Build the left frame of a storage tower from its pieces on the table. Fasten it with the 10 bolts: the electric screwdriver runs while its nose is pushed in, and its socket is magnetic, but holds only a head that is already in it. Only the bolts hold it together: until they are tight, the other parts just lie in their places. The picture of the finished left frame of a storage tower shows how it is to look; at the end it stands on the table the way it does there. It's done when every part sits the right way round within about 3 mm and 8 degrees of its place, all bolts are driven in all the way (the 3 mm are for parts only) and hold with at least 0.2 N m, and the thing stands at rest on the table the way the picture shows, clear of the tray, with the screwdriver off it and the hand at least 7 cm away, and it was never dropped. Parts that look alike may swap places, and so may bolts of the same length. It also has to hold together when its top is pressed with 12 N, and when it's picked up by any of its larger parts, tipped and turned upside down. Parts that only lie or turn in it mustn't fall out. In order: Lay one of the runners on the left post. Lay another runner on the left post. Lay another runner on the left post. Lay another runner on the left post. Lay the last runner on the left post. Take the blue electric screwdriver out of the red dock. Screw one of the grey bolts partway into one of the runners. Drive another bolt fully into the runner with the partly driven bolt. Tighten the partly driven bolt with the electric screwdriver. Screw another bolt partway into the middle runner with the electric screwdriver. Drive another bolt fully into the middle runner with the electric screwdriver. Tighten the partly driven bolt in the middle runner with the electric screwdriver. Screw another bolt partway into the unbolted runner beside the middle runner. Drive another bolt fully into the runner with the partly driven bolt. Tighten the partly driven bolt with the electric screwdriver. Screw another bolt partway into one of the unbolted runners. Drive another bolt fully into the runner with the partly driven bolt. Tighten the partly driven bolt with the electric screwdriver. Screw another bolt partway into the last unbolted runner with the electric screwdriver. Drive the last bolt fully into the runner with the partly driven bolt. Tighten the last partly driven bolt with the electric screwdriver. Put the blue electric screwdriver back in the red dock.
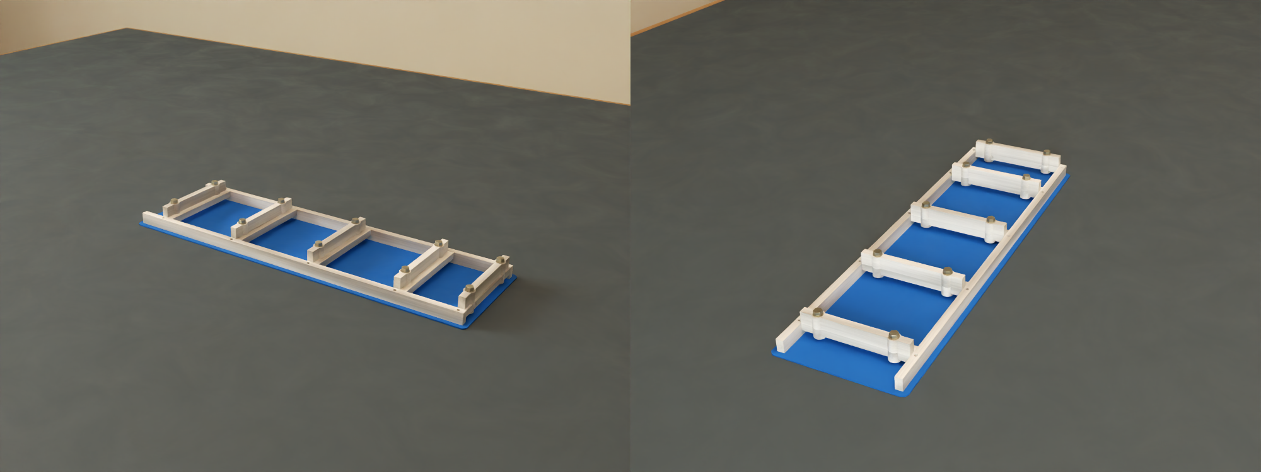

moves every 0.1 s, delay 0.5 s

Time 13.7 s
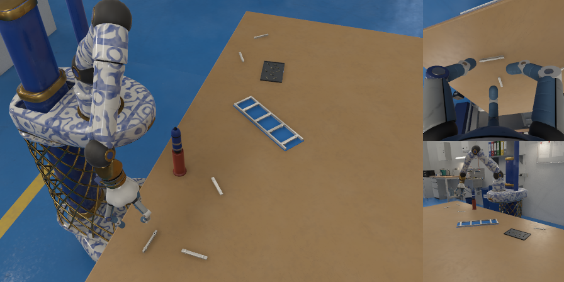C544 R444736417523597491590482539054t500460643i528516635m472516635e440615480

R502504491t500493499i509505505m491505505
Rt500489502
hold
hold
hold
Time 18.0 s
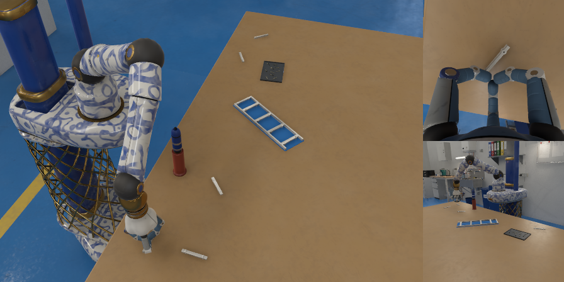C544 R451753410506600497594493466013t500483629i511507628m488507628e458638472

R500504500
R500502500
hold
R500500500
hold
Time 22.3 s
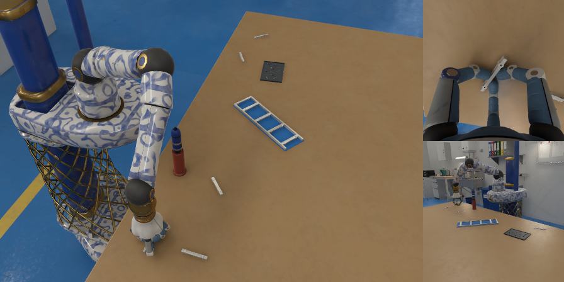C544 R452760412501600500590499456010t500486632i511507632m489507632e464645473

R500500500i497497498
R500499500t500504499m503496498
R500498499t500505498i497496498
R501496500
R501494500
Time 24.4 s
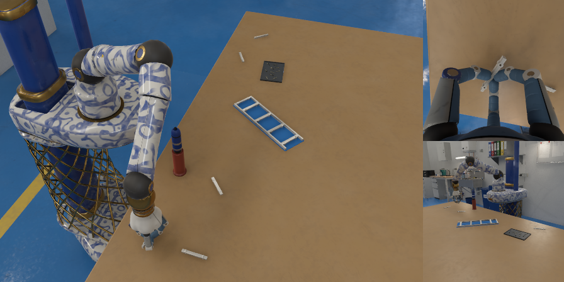C544 R452753412501600500590499456004t500487632i507505631m493505631e463641475

hold
R500498501
R502496503t500506496i499496498
R507492508500501500500
R513487515500502500500m501495498
R519483522500503500500
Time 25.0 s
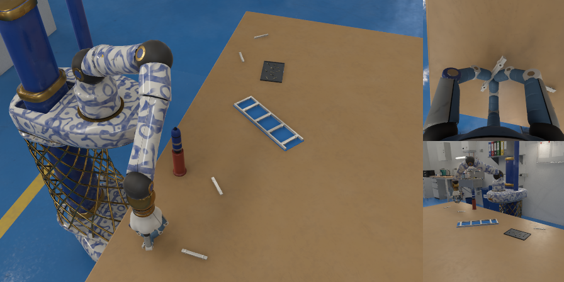C544 R452753412501600500590499456004t500487632i507505631m493505631e463641475

R526483528500504500500e511487532
R531487533500505500500
R534493537500505500500
R534497539500505500500
R534500539501504500500e510497535
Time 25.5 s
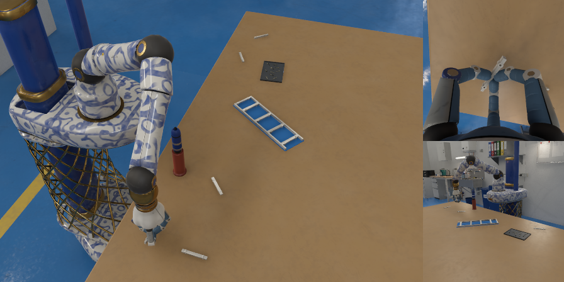C544 R455750415501600500589499455004t500487632i507505631m493505631e464638479

R534501539501504499500
R535500538500505499500
R535499538500505499500e508500534
R536499538500504500500i500495499
R536500538500504500500
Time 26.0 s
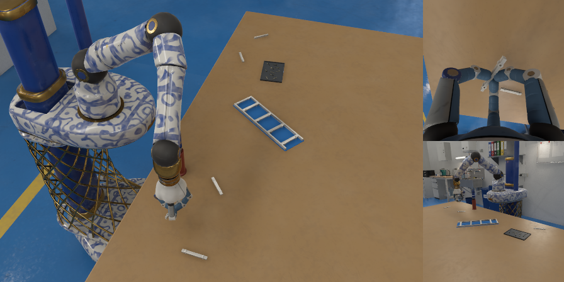C544 R471745432501600499585499448004t500487632i507505631m493505631e470632497

R534500539500505499500
R533499540500505499500
R531498541501504499500e501504532
R529499542501504499500
R527500543500505499500
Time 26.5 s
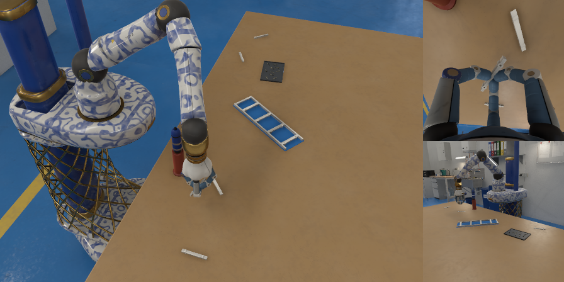C544 R490744452501600499581498441004t500487632i507505631m493505631e474632515

R526501543500505499500
R526501544500504500500
R526500545500504500500m500495498e497509530
R526500546500505499500
R525500546500505499500
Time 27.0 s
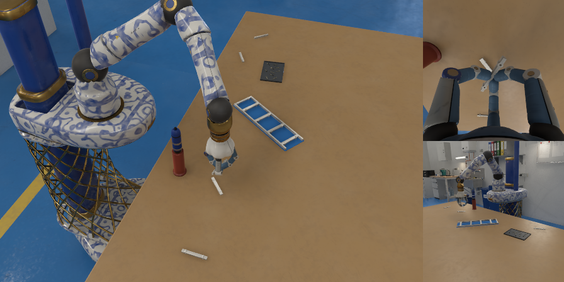C544 R507744473502600499576498435004t500487632i508505632m493505631e476634531

R525500545500504499500e496511525
R524500545500504499500
R525499545501505499500t500506495
R526499543501505499500
R527500543500504499500e500518517
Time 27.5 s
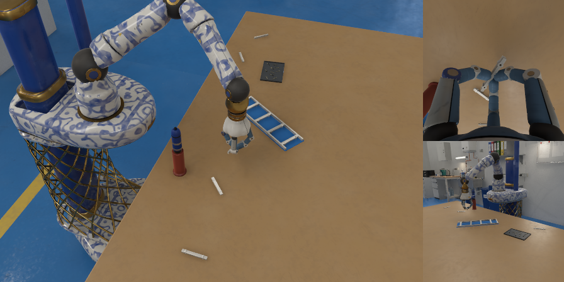C544 R522744496502600498569497428004t500487632i508505632m493505631e474637547

R527501544500504499500i499496498
R527503545500505499500
R525505543501505499500
R521507537501504499500
R516508529e503519506
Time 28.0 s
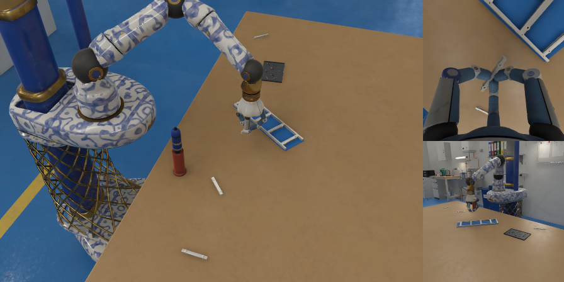C544 R536744519503600498563497422004t500487632i508505632m493505631e473643558

R510509519500501499500
R506509511500501499500
R503506504
R502503501
R501501500501500499500
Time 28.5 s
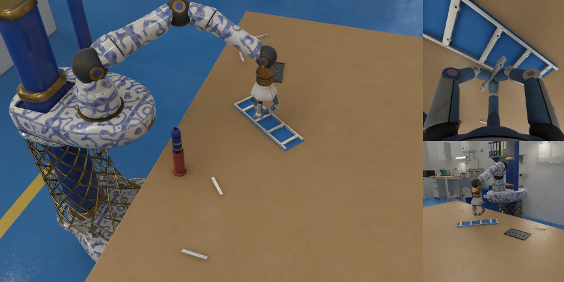C544 R549746541503600497557496418004t500487631i508504631m493505631e475654563

hold
hold
hold
hold
hold
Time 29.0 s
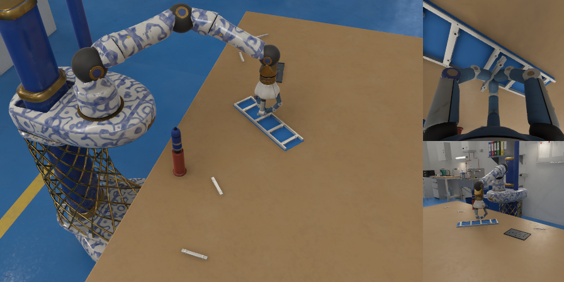C544 R553750546503600497555496417004t500487631i508504631m493505631e476660564

hold
hold
hold
hold
hold
hold
Rm500496499
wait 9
R499501500
R499503500
R498506500
R497508500500500499500
R496508500
R497506500500499499500
R498504500
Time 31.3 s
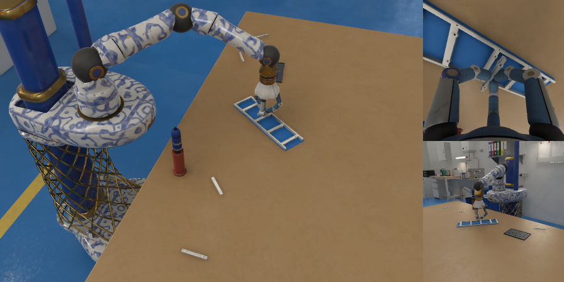C544 R553750546504600498555496417004t500487631i508504631m493505631e476660564

R499502500500500499500
R500500500
hold
hold
hold
